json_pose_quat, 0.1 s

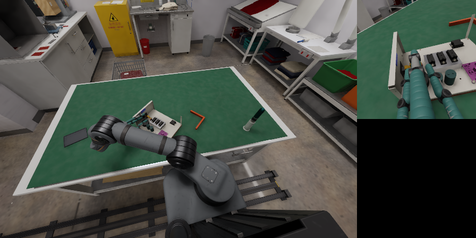R 558 286 103, 66 -68 -32, -51 -71 47, 40. Base. Camera 12 153 766, 58 -13 -80, -22 -98 0
{"arm": {"position": [0.558, 0.286, 0.103], "rotation": [0.360, 0.803, -0.114, 0.461], "gripper": 0.040}, "base": [0.000, 0.000, 0.000]}

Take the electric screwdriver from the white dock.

{"arm": {"position": [0.551, 0.267, 0.141], "rotation": [0.341, 0.824, -0.116, 0.437], "gripper": 0.062}}
